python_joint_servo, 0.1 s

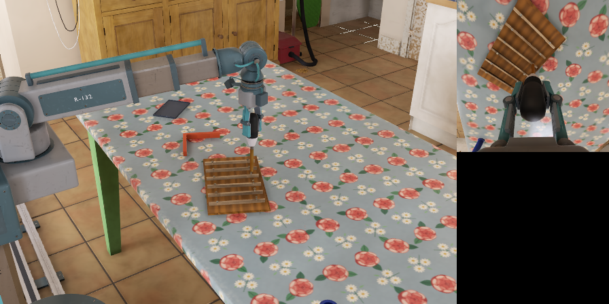R joints 18 96 94 94 0 -97 56, 662 -199 178, 0 0 -100, 96 27 0, 36. Torso joints 605. Base. Camera -124 -1386 914, 44 75 -50, 86 -52 -2
arm.servo_j([0.318, 1.681, 0.094, 0.094, 0.008, -1.684, 0.982])
arm.gripper.move(0.036)
torso.move(0.605)
base.move(0.000, 0.000, 0.000)

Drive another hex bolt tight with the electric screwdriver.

arm.servo_j([0.318, 1.679, 0.093, 0.093, 0.008, -1.684, 0.983])
arm.gripper.move(0.020)
